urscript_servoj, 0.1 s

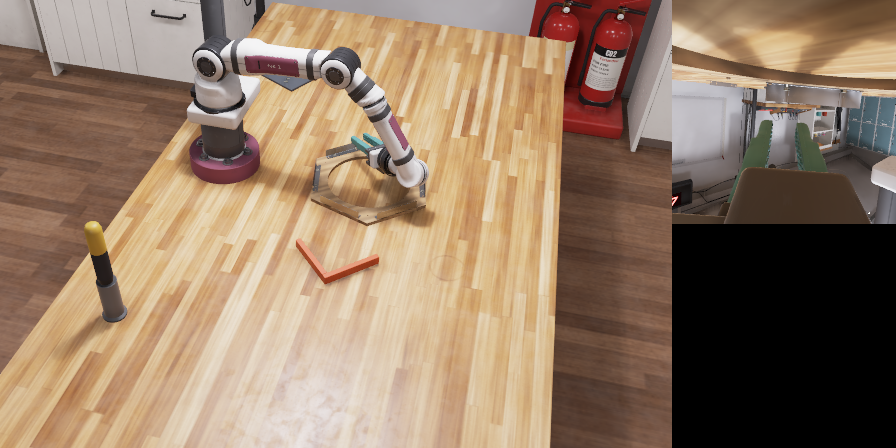R joints 8 76 72 -3 126 -23, 316 114 57, -63 73 -24, -76 -65 0, 22. Camera 603 -1361 1107, -17 73 -66, 97 25 2
servoj([0.1385, 1.3228, 1.2488, -0.0602, 2.2026, -0.4029])
rq_move(185)

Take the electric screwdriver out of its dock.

servoj([0.1807, 1.3246, 1.2087, -0.1303, 2.2659, -0.4387])
